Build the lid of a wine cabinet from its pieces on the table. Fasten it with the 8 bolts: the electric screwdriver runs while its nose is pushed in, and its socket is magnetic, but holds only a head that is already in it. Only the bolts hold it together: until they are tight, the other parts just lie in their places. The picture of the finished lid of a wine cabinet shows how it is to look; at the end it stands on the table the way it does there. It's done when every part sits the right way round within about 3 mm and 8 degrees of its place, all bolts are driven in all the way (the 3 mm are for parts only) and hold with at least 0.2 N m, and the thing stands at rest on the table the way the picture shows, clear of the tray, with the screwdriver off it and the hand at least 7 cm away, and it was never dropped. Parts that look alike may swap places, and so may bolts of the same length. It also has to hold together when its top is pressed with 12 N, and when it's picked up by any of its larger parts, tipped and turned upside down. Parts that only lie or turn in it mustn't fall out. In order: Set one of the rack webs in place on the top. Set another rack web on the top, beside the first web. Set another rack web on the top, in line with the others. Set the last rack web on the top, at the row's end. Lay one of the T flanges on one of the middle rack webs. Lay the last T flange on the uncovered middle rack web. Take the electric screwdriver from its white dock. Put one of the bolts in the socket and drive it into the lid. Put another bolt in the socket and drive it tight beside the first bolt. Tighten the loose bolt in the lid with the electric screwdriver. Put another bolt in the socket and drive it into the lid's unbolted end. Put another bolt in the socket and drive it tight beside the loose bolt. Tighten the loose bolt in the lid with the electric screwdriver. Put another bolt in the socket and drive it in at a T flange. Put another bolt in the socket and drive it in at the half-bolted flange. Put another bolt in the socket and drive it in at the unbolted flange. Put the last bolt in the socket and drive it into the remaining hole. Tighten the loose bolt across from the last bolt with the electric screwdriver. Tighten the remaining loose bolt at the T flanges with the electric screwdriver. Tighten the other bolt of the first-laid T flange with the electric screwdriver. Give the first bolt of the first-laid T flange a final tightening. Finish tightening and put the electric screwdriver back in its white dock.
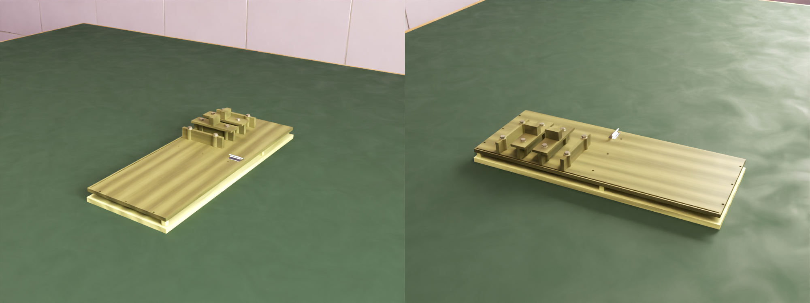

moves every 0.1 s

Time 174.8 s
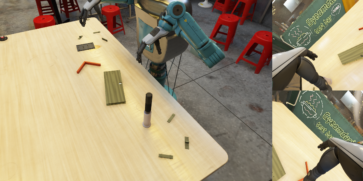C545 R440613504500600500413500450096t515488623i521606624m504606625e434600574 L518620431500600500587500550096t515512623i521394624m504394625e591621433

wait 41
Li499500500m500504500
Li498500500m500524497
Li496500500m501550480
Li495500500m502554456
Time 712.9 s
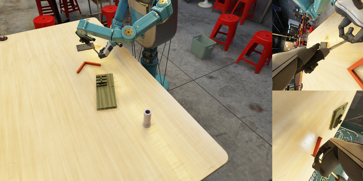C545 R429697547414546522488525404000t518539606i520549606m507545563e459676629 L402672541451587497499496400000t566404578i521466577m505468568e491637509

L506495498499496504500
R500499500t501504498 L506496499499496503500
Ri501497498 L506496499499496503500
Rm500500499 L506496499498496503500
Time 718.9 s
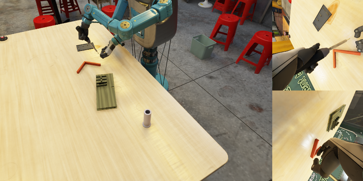C545 R433694546414546522488525404004t517533607i518560608m506544574e455673625 L409662530494569428574455450000t566404578i521466577m505468568e486629512

hold
hold
hold
hold
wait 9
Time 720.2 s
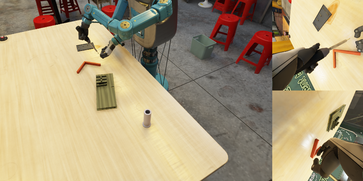C545 R433694546414546522488525404004t517533607i518560608m506544574e455673625 L409662530494569428574455450000t566404578i521466577m505468568e486629512

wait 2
L499495499
L496487498501501501500
R500496500e495496498 L497479491501505503500
R500488500e489491495 L503475478501511506500
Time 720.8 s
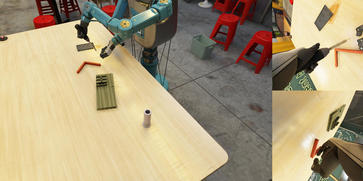C545 R433694546414546522488525404004t517533607i518560608m506544574e454672625 L408657529490569429573456448000t566404578i521466577m505468568e486627511

R499482501497504498500e486488494 L511475464501514508500
R496481505493509495500e486489496 L517479455501514509500e540498455
R491483511490512493500 L520485451501513509500
R487487517489514493500e492499507 L522490450501512508500
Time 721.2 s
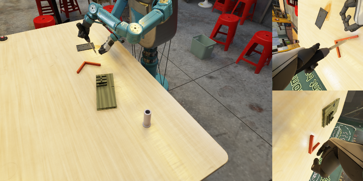C545 R432687548419553526480517404004t517533607i518560608m506544574e449668624 L413649512468567433566466434000t566404578i521466577m505468568e502626494

R486491521489514493500 L523492449501512507500
R485492522489514493500 L524493449501512507500
R483495523490514493500 L525495449500512507500
R482497524490514493500 L526498450500512507500
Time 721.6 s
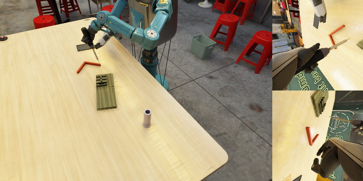C545 R426684557432566532462505408004t517533607i518560608m506544574e447670630 L423646491450563441557472423000t566404578i521466577m505468568e524628482

R482499525489514494500 L527501452501512507500
R482500526489514494500 L528503452501512507500
R482501527489514493500 L527506454501512508500
R482502527489514493500 L525509458501512508500
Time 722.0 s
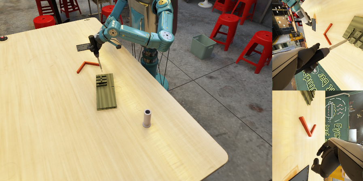C545 R419684568446577533444496417004t517533607i518560608m506544574e447673639 L433647472434557452545479413000t566404578i521466577m505468568e543628479

R481502527490514493500 L521514468500512507500
R480502528490514493500 L515519480500510506500
R480503529489514493500 L509521490500507504500e509506502
R480505529489514494500 L504518497
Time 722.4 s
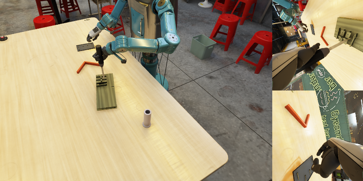C545 R411686579461587529428491431004t517533607i518560608m506544574e448675648 L440654462423550462535483408000t566404578i521466577m505468568e550632479

R480506529489513494500 L502511500
R480507528490513493500
R481508527489514493500 L500500501
R482509526489514493500
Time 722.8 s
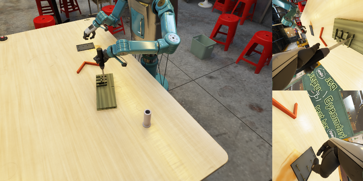C545 R403689591475594521415489448004t517533607i518560608m506544574e450677657 L440657462422550462534483407000t566404578i521466577m505468568e550632479

R483510525489514493500 L500499500500500499500
R483512525490514493500 L500499500
R485514523490514494500
R487516520489513494500
